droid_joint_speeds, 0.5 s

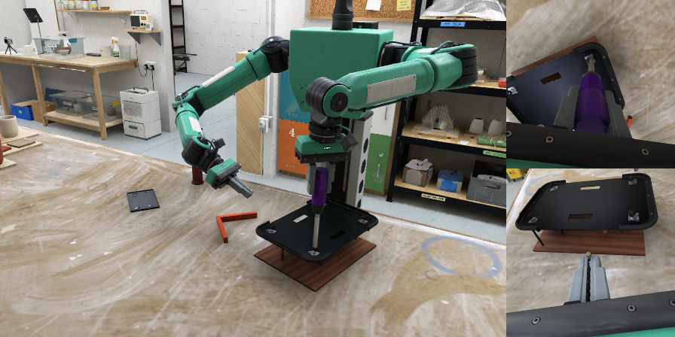R joints 54 39 -71 88 -59 47 -72, 610 -54 126, 0 89 -45, 100 0 -1, 2. L joints 99 27 -105 64 -75 84 77, 741 214 260, -3 -3 -100, 67 -74 0, 29. Torso joints 656. Base. Camera 1539 509 650, -80 -47 -38, -51 86 1

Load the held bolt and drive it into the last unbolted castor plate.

[0.00, 0.00, 0.00, 0.00, 0.00, 0.00, 0.00, 0.97, 0.03, 0.01, 0.01, 0.01, 0.01, 0.03, 0.00, 1.00, 0.000, 0.000, 0.000, 0.000]
